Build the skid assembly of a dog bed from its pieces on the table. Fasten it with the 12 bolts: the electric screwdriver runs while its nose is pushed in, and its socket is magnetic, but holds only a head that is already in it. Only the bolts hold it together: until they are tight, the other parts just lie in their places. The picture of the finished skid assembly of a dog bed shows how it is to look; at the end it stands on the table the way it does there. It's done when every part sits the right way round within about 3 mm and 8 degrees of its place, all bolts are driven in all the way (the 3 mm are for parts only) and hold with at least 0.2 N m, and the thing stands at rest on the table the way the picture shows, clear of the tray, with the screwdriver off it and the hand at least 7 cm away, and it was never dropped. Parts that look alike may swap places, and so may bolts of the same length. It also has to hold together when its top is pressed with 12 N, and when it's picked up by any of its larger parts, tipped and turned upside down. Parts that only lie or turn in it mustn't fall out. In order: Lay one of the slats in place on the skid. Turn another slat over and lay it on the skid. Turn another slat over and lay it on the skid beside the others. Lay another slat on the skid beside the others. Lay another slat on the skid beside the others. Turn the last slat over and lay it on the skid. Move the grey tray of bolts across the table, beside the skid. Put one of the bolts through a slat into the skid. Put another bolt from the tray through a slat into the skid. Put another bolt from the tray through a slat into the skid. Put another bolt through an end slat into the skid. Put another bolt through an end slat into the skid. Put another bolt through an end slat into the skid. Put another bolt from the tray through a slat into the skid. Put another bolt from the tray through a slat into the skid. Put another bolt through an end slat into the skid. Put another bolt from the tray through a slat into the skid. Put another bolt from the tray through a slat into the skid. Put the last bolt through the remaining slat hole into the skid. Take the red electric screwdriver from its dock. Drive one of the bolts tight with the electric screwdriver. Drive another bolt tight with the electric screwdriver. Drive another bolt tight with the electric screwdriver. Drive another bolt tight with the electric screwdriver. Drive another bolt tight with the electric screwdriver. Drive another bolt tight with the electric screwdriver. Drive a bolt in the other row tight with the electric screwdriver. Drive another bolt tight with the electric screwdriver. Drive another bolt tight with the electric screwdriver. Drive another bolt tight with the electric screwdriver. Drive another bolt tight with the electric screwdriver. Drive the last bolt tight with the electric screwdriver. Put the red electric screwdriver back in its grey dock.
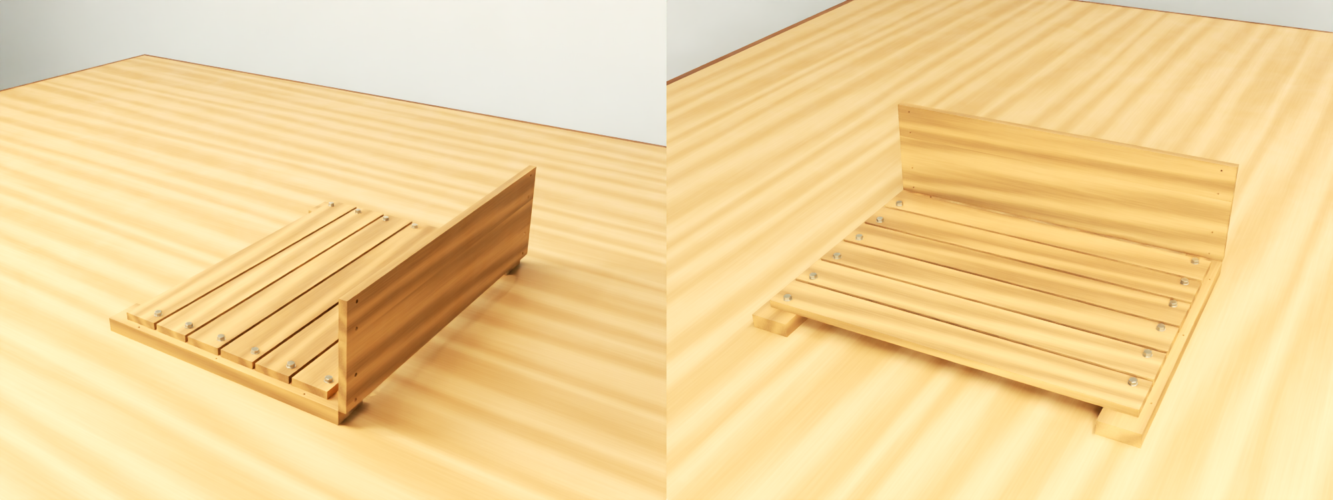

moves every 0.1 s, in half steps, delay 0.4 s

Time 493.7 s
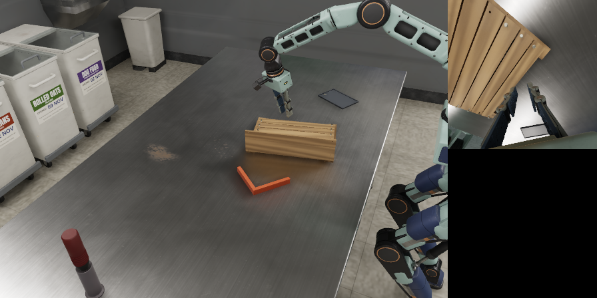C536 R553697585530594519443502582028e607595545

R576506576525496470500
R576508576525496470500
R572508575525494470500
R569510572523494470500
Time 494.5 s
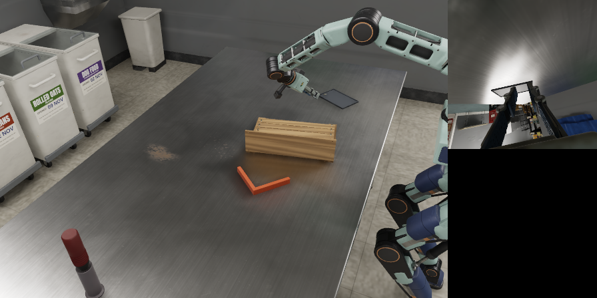C536 R583698616562563548439500579028e603606545

R516518520506498494500
R503514505
hold
hold
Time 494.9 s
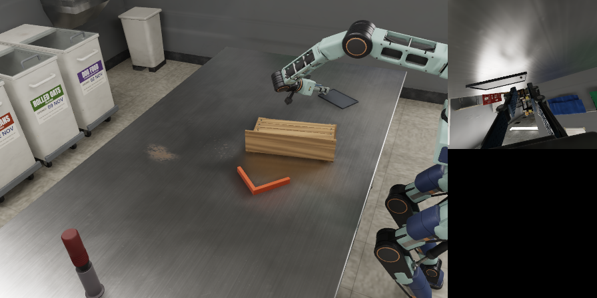C536 R596702630571541558437500577028e600619547

hold
hold
hold
hold
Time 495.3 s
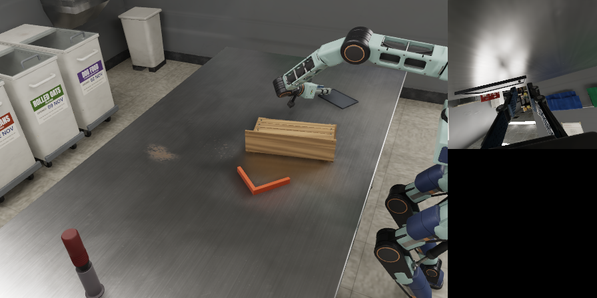C536 R597704631571539559436500577028e600621547

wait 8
R500502500500500500483
R501502498505500504500
R502502494512500508500
R502502494515500511500
R503504497516500514500
R503506499511500510500
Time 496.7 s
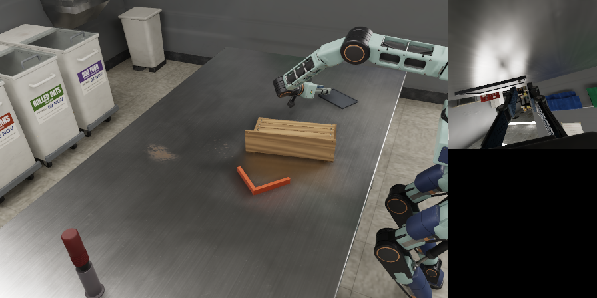C536 R597705631570539559436498577016e600621547

R501506498
R501506498
R500506500
R500508500
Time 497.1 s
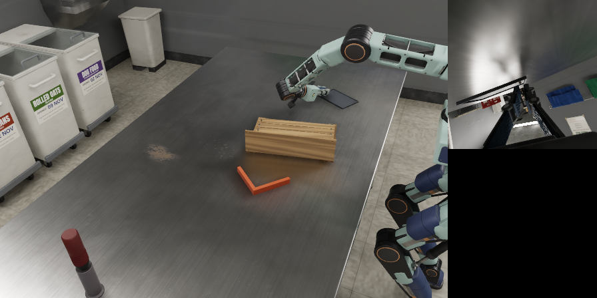C536 R597705630567538564437484576011e599618544

R500508500
R500506500
hold
hold
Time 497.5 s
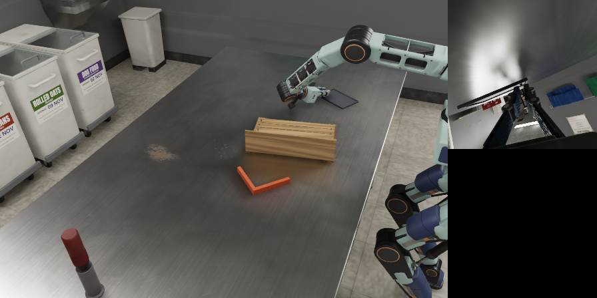C536 R597706630567539564437484576011e599619544

R500504500500500500494
hold
hold
hold
R500502500
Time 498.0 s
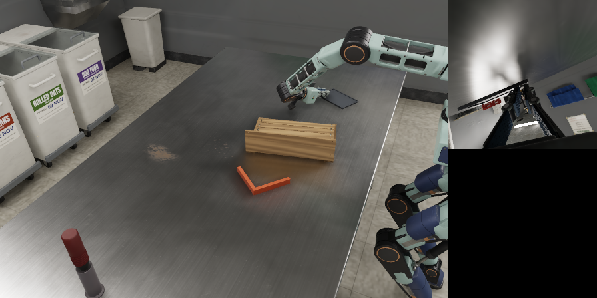C536 R597707630567538564437484576011e599620544

R501502496
R504502493
R505502491
R505502491
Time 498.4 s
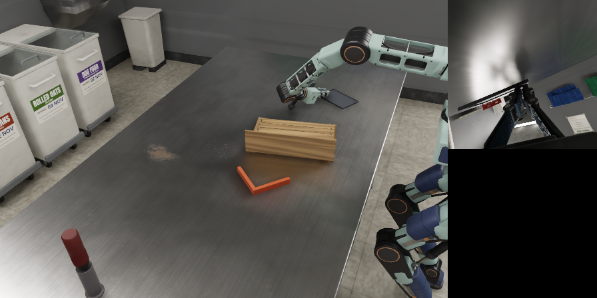C536 R597707630567538564437484576006e599620544

hold
R501502498500500500504
hold
hold
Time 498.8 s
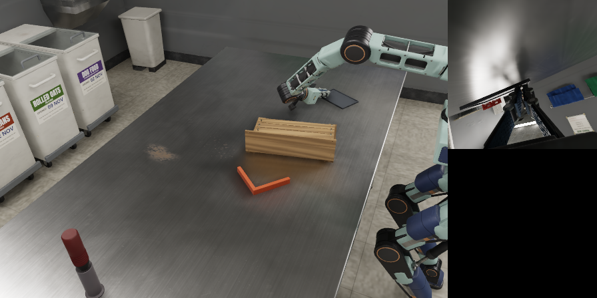C536 R598707629567538564437484576006e599619543

hold
R500500500496500499500
R499494502491500495500
R497488503487500489500
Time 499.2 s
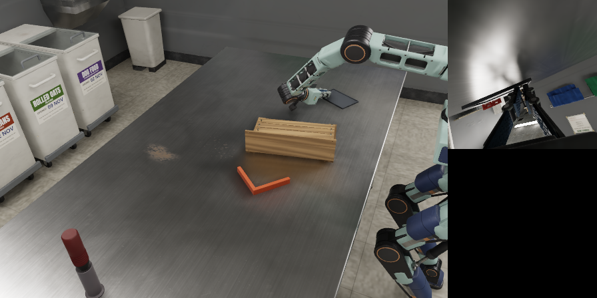C536 R598707628567538564437484576010e598619543

R497488503484500486500
R499492502485500489518
R501496503
R500498500499500497500
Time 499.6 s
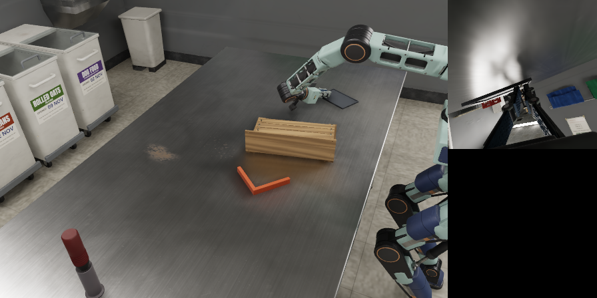C536 R598706628568539562436491576011e599619544

hold
hold
hold
hold
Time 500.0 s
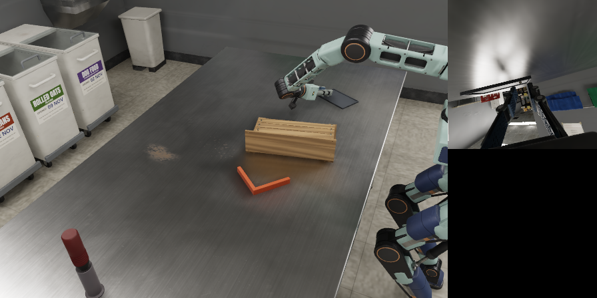C536 R598705629571539559436500577029e600620546

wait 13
R500500500500500500482
R502502501500496500500
R502504501500494500500
R500504500
R499506502
R499508502
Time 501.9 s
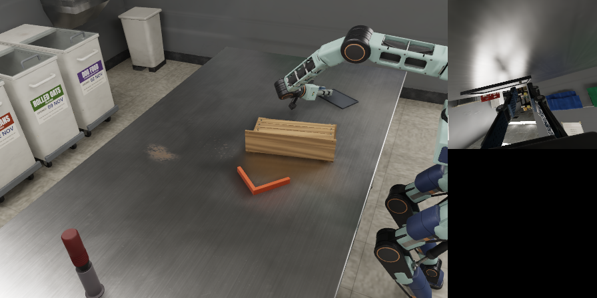C536 R598705629570539560435500576017e600619546

R500508500
R501508498
R501508498
hold
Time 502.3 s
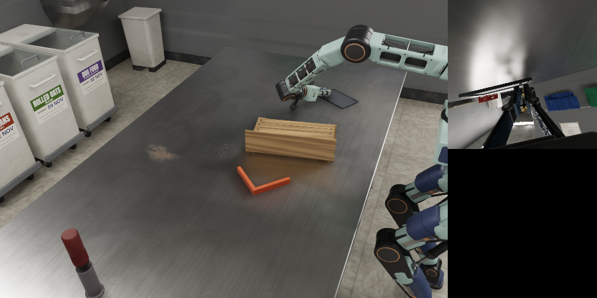C536 R598706629569539561434500575011e600620546

R498502499501500503495
R498502499499500502495
R498502499498500499490
R500502500
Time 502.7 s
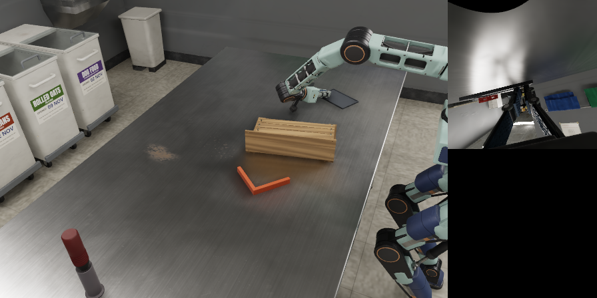C536 R598708629569539561434500575011e599621546

hold
hold
hold
hold
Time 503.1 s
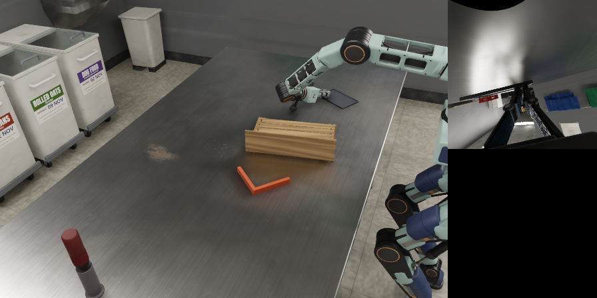C536 R598708629569539561434500575006e599621546

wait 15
R500498500
R500486500
R492476491497500503500
R473474474490500511500
R453478457484500518500
R442480447480502523500
R436484440477502526500
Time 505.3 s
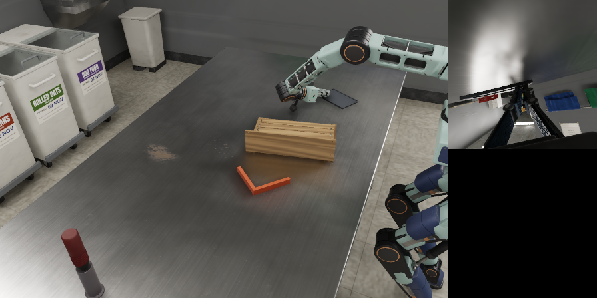C536 R598706629569539561434500575006e600618545

R431490437476502528500
R429492434475500530500
R427492433475500530500
R425490433473500529500
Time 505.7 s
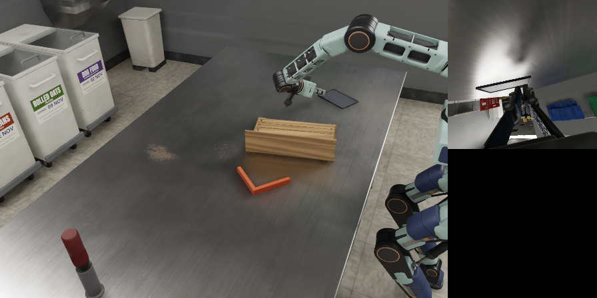C536 R588701619563556555434500575006e602606543

R427490435474500527500
R429490436474502527500
R429490434473502529500
R429492434475500530500
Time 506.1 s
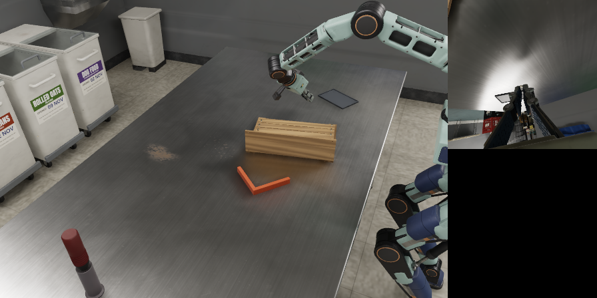C536 R574699606550574544434499575006e604599542

R429492436475500530500
R427496435473500529500
R427496435473500529500
R429498434473500529500
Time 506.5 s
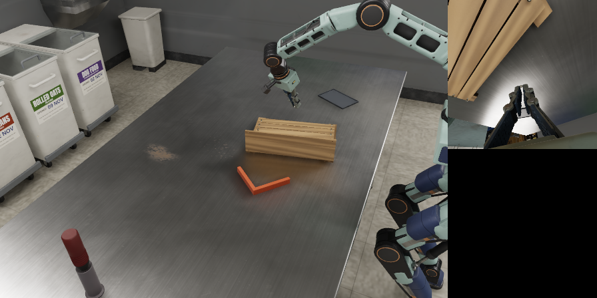C536 R559697592534590528435501576006e607593543

R431500435475500530500
R434502438476500528500
R437504441477500526500
R445508450480500523500
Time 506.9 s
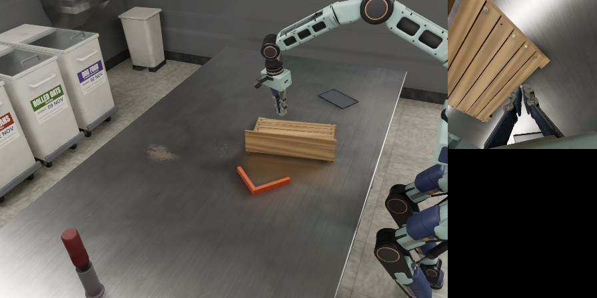C536 R541695576511599508434501575006e610591546

R453514457483500520500
R468518470489500513500
R484522484494500506500
R495518496
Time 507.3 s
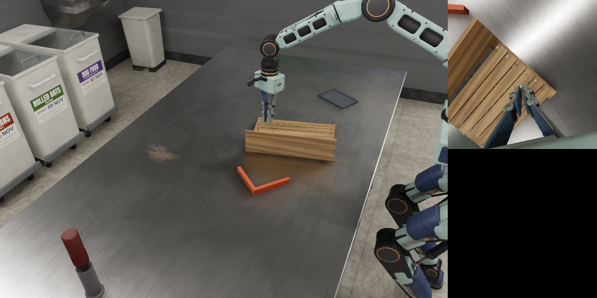C536 R527696563491599491434501575006e611592550

R500512500
hold
hold
hold
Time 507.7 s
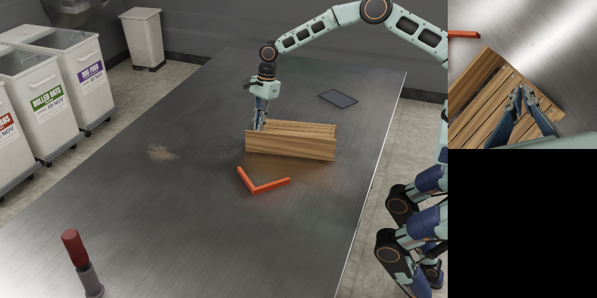C536 R521699557484597484434501575006e611595551

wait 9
R500500500501500503500
R500504500503500503500
R500504500503500503500
R500506500503500503500
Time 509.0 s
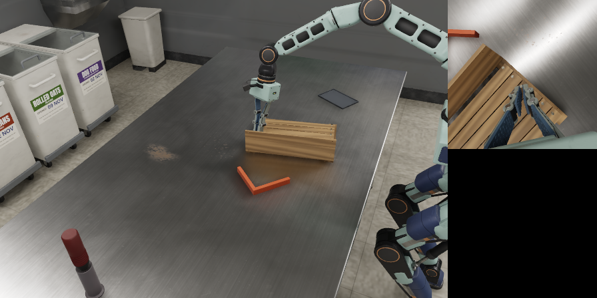C536 R521700557484597484434501575006e611596551

R500504500501500504500
R500504500499500504500
R500502500497500503500
R500502500494500500500
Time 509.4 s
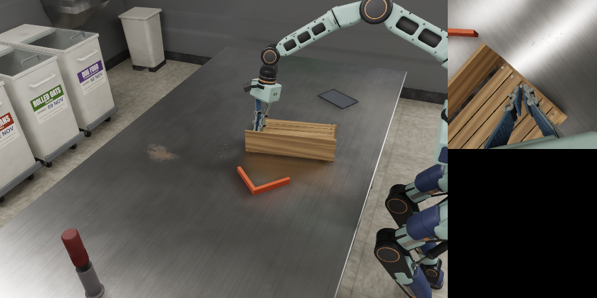C536 R521701557481597486434498575006e611594551

R500502500493500496500
R500502500496500492500
R501502498503500492500
R502504501506500494500
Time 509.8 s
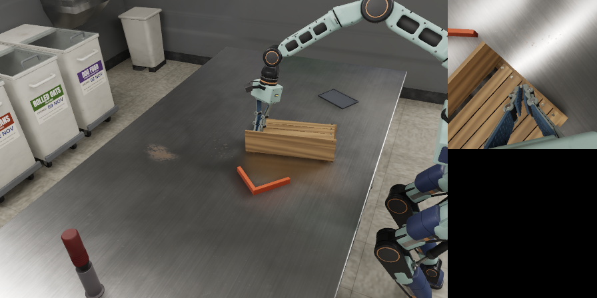C536 R521702557479596484434498575006e612594553

R502504501509500497500
R502504501510500501500
R501504503507500504500
R499504502502500507500
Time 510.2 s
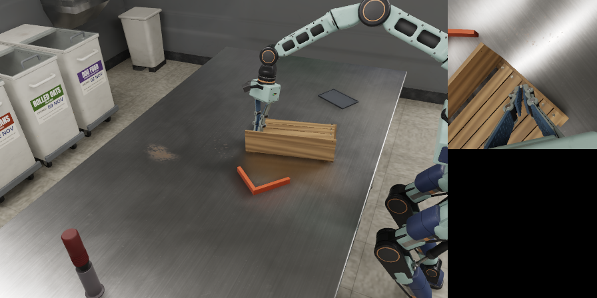C536 R521702557484597484434501575006e610597551

R500502500499500508500
R500498500496500507500
R500498500493500502500
R500502500495500496500
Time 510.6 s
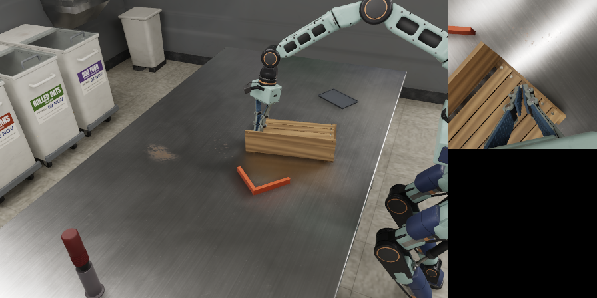C536 R521702557481598489434496575006e610594550

R500504500498500493500
R500504500
hold
hold
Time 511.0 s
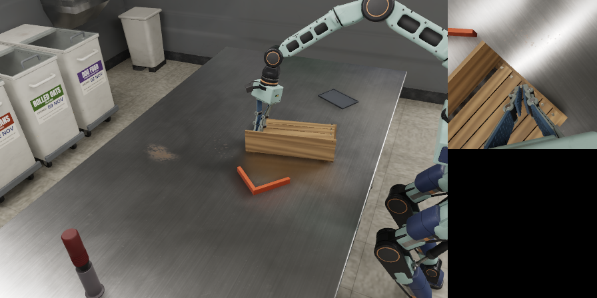C536 R521702557479597486434497575006e612593552

hold
hold
hold
hold
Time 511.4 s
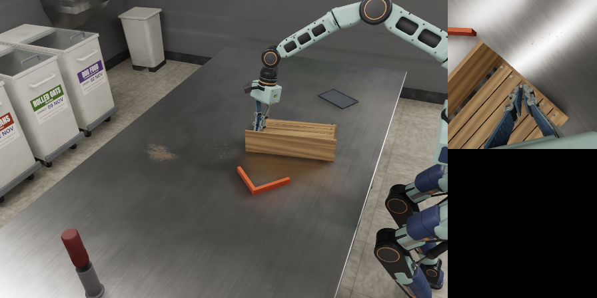C536 R521702557481597485434499575006e611595552

hold
hold
hold
hold
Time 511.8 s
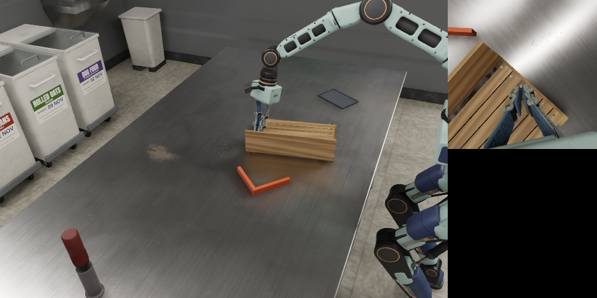C536 R521702557481597485434498575006e611595552

hold
hold
hold
hold
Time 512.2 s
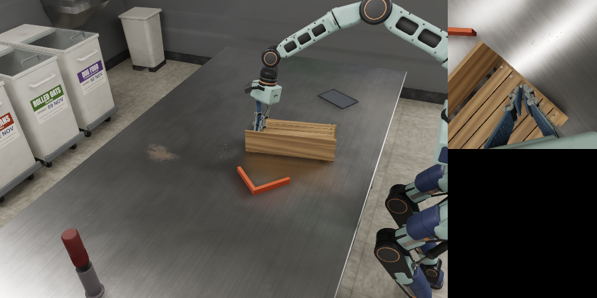C536 R521702557481597485434498575006e611595552

hold
hold
hold
hold
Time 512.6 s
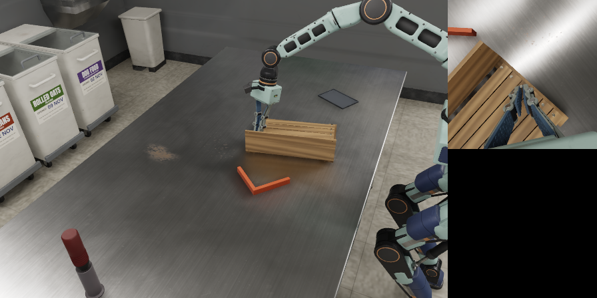C536 R521702557481597485434498575006e611595552

hold
hold
hold
hold
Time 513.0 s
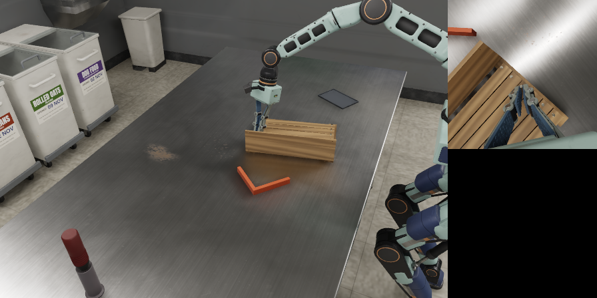C536 R521702557481597485434498575006e611595552

hold
hold
hold
hold
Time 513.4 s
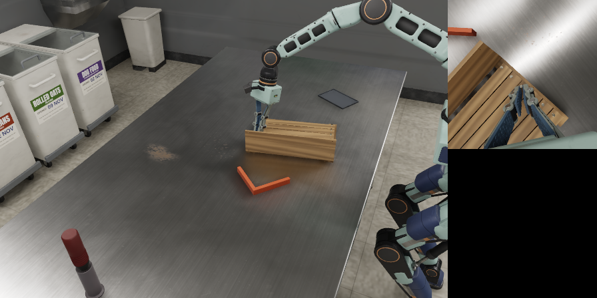C536 R521702557481597485434498575006e611595552

hold
hold
hold
hold
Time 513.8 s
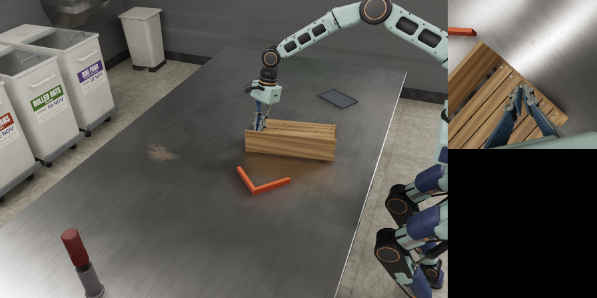C536 R521702557481597485434498575006e611595552

hold
hold
hold
hold
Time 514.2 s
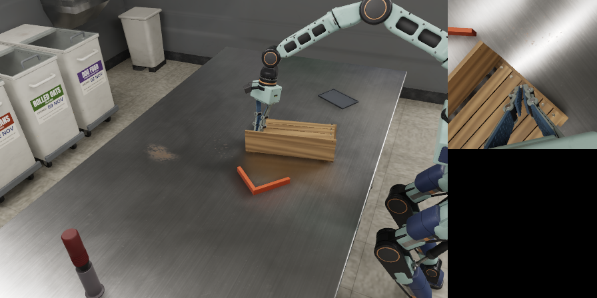C536 R521702557481597485434498575006e611595552

hold
hold
hold
hold
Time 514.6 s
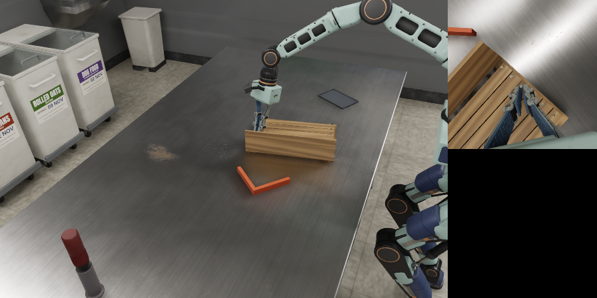C536 R521702557481597485434498575006e611595552

hold
hold
hold
hold
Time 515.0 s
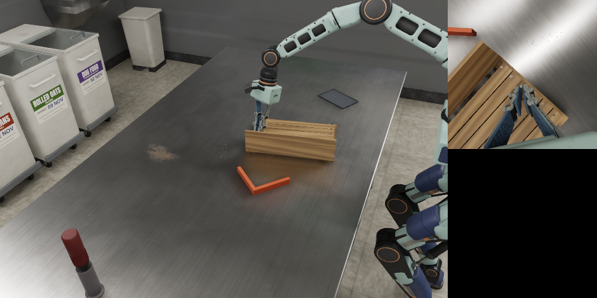C536 R521702557481597485434498575006e611595552

hold
hold
hold
hold
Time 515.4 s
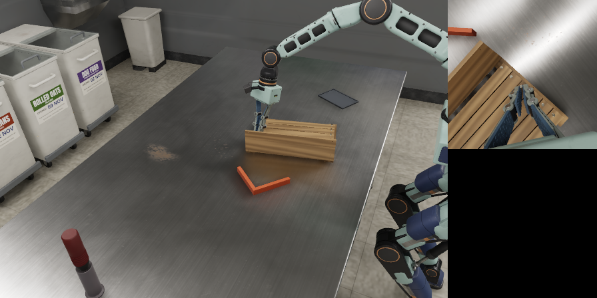C536 R521702557481597485434498575006e611595552

hold
hold
R500502500500500500514
R500502500500500500505
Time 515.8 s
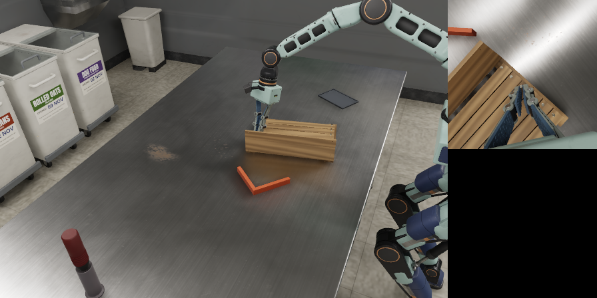C536 R521702557481597485434498575006e611595552

hold
hold
hold
hold
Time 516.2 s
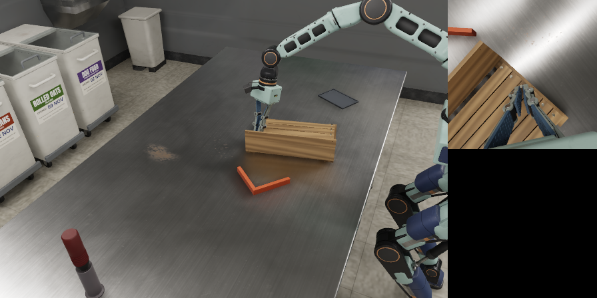C536 R521702558481597486434498575011e611595552

R500498500
R502492501
R504486501
R503482503
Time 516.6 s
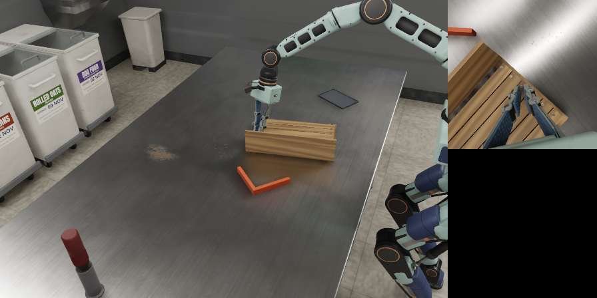C536 R521702557481597486434498575011e611595552

R501474503
R499458502
R500444500
R500436500
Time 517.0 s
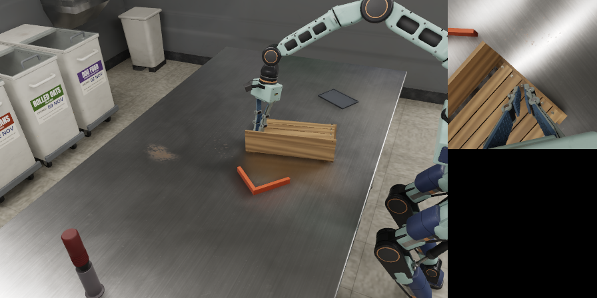C536 R522700558481597485434498575011e612594552

R501434498
R499432497
R499436497
R500442500
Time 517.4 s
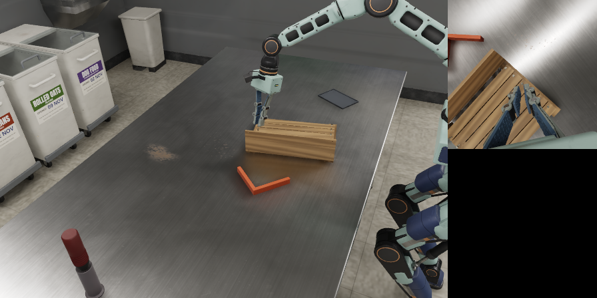C536 R522691558481597486434498575011e614590551

R502458501
hold
hold
hold
